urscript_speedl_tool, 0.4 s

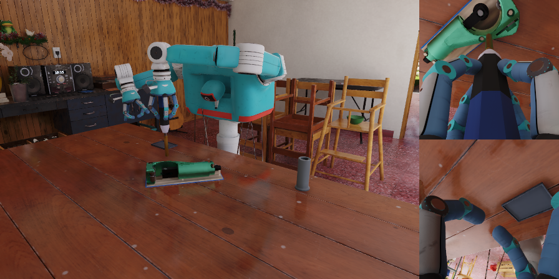R -341 296 1286, 22 96 -19, 66 0 75, 16, tips 0 -15 111, 92 0 112, 0 15 111, -97 0 108. L -164 223 997, -1 100 0, -95 -1 -30, 25, tips 0 21 122, 19 0 123, 0 -17 122, -19 0 123. Base. Camera 1216, -1 30 95, 100 2 0

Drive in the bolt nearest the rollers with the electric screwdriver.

speedl(in_tool([0.000, -0.001, -0.001, 0.00, 0.00, 0.00]), a=5) # right
rq_move(223) # right
set_thumb([0.000, 0.000, 0.000]) # right
set_index([0.000, 0.000, 0.000]) # right
set_middle([0.000, 0.000, 0.000]) # right
set_ring([0.000, 0.000, 0.000]) # right
speedl(in_tool([-0.006, 0.129, 0.006, 0.00, 0.00, 0.00]), a=5) # left
rq_move(235) # left
set_thumb([0.000, 0.000, 0.000]) # left
set_index([0.000, 0.000, 0.000]) # left
set_middle([0.000, 0.000, 0.000]) # left
set_ring([0.000, 0.000, 0.000]) # left
set_base([0.000, 0.000, 0.000])
